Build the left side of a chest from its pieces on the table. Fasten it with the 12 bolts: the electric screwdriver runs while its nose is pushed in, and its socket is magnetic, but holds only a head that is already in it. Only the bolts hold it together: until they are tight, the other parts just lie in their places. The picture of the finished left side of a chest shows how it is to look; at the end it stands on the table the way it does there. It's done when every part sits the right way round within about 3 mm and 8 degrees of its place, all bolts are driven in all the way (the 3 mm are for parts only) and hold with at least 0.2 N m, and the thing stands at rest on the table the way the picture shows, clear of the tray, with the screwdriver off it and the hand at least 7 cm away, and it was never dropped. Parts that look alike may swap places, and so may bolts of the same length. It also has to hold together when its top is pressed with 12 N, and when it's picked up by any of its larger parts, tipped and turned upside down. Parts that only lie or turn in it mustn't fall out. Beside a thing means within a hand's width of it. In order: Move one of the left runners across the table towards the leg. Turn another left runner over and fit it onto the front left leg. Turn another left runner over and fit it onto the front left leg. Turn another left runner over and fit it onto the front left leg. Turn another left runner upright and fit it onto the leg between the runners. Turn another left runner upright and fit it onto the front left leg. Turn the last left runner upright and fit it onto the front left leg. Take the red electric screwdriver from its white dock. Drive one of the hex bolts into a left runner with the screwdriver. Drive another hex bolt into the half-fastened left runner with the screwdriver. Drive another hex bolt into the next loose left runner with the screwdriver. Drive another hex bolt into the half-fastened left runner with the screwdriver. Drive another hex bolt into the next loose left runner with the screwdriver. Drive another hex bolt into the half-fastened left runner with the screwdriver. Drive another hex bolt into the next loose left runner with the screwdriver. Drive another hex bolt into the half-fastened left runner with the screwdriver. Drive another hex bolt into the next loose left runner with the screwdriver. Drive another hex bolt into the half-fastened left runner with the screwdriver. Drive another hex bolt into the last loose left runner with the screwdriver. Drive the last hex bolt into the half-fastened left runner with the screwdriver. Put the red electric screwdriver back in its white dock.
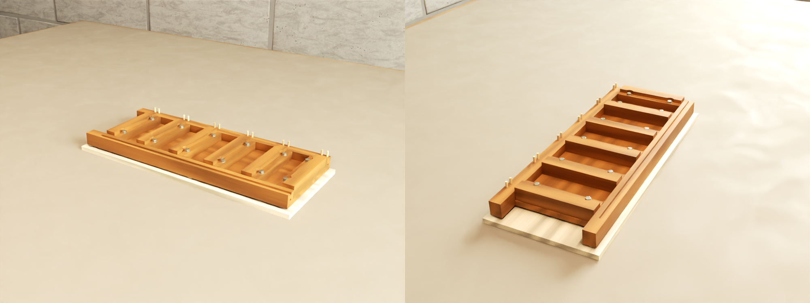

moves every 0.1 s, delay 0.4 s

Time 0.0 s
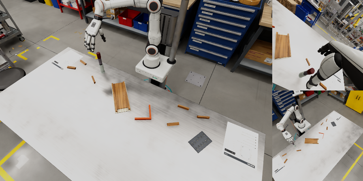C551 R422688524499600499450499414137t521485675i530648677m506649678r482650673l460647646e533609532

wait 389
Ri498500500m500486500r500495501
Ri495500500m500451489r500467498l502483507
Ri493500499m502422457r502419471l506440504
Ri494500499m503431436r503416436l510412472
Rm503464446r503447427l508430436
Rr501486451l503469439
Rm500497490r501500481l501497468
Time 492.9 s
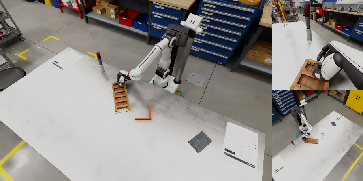C551 R457766485450586489478500598004t525549654i526583657m510564591r485560581l469559574e570681533

R500481501m499500508l500500505
R500487500m500499505r500499506l500500504
R499491500500500501500m500500503r500500503
R499494500m500500503r500500503l501500502
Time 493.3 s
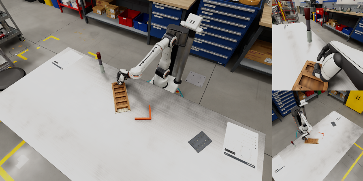C551 R457761485450586489478500598003t525549654i526584657m510563595r485559583l469558576e571681534

R500497500l501499502
Rr500499502
hold
Rl500499501
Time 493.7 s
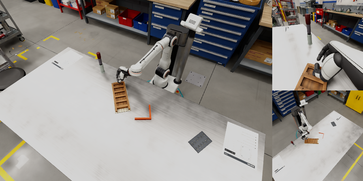C551 R457754485449585489478500598003t525549654i526585657m509561604r486558591l469557582e572682535

hold
Rt502501501i499501500m500500501
Rt527513503i500508499m499503509r500501503l501500501
R500499500t555535495i501519499m498511524r499504516l499501506
Rt563556478i505524494m497536543r497521539l494510522
Rt542569459i505517495m499550541r495545549l489527538
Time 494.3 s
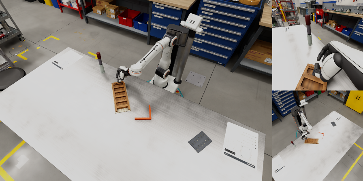C551 R457754485449585489478499598003t525549654i526585657m509562605r486557594l469555584e572682535

Rt513556461m500543526r497547537l490536535
Rt500532475i503506497r498529516l494530519
Rt496512491m500510502r500515505l492515507
Rt498504497m500505501l495508503
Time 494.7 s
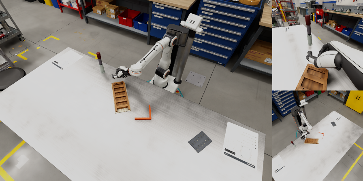C551 R457753485449585489478499598000t588591645i529606653m507582641r484567622l464559599e572682535

Rt498501500r500505501l496504503
hold
Rt499500501
hold
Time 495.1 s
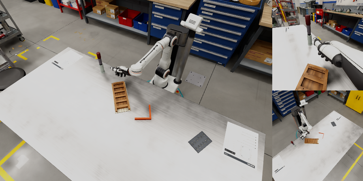C551 R457753485449585489478499598000t593635613i532613649m507617657r481608650l457594628e572682536

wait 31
R500498501
R499489501
R498479502499499500500
R496472503499498501500
R493468505498497502500
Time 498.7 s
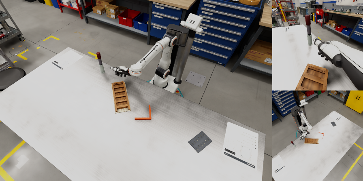C551 R457753485449585489478499598000t592636613i533614649m507619657r481611650l455597630e572682535

R487467507496495504500
R480468510494492506500
R475468514492489507500
R472466515491488509500
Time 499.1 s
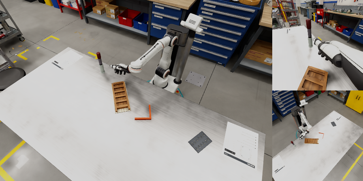C551 R456745485449585488477500597000t592636613i533614649m507619657r481611650l455597630e573682537

R471465516491487510500
R472467515491487510500
R473465515490487510500
R475461515490488510500
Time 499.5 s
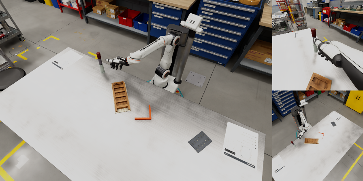C551 R448731489445580474465506594000t592636613i533614649m507619657r481611650l455597630e580683541

R478460515492490509500
R480462515492490509500
R481464514492490509500
R482467513492491508500
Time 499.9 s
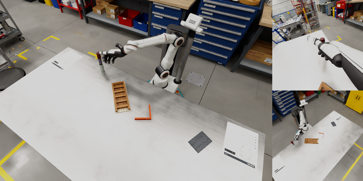C551 R435715494444567451445513582000t592636613i533614649m507619657r481611650l455597630e588684539

R483475512493492507500
R483482513493491508500
R483485514492490508500
R483487515491490508500
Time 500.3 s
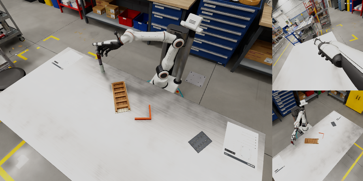C551 R427698499447553434430515570000t592636613i533614649m507619657r481611650l455597630e587683533

R484492516490489508500
R484498518489488509500
R484502520489488510500
R484507520489487509500
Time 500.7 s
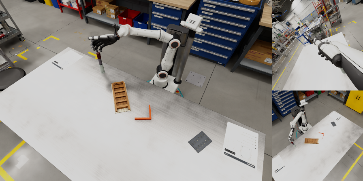C551 R420688504453541422419514556000t592636613i533614649m507619657r481611650l455597630e579682530

R485512520489487509500
R486516522489487509500
R488521522489488508500
R489525521490488508500
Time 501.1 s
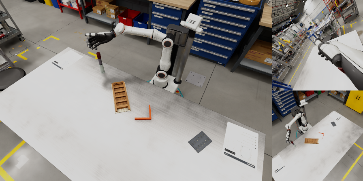C551 R414685511464524410408508539000t592636613i533614649m507619657r481611650l455597630e566681531

R492527517491490507500
R495527513492492505500
R498527507494494503500
R500527503496495502500
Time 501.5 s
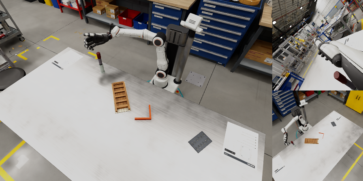C551 R409690520481508402402500519000t592636613i533614649m507619657r481611650l455597630e548684539

R504526497497496502500
R506526494497496502500
R506520491
R505515492
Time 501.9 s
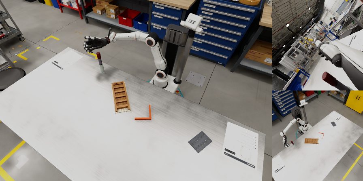C551 R407701526493496400401492507000t592636613i533614649m507619657r481611650l455597630e535689546

R505509493500499500500
R504506495
R502503496
R501500498
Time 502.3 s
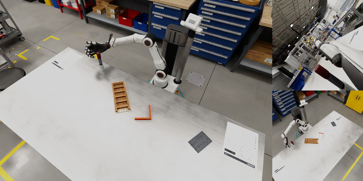C551 R409712524498492400401490503000t592636613i533614649m507619657r481611650l455597630e531691548

hold
hold
hold
hold
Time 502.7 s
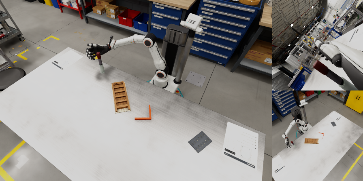C551 R411715522499492400401490502000t592636613i533614649m507619657r481611650l455597630e531691547

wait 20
R504499497
R510499493499500500500
R515499489
R517500487498500500500
R516500487498500501500
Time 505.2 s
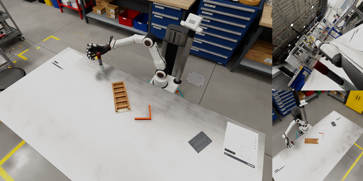C551 R411715521499492400401490502000t592636613i533614649m507619657r481611650l455597630e531691547

R515500487498500501500
R513500489
R511500491499499500500
R508499494499499500500
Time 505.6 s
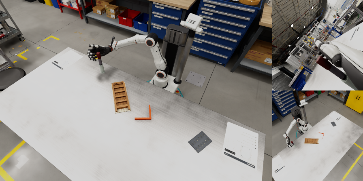C551 R416715517498490401401490503000t592636613i533614649m507619657r481611650l455597630e535688544

R506500495
hold
hold
R501499500
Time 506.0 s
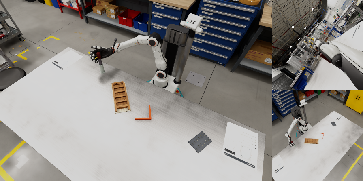C551 R422715512498487401401489503000t592636613i533614649m507619657r481611650l455597630e540686542

hold
hold
Ri500487494m500485493r501487493l502489494
Ri499482490m500479489r501481489l502485490
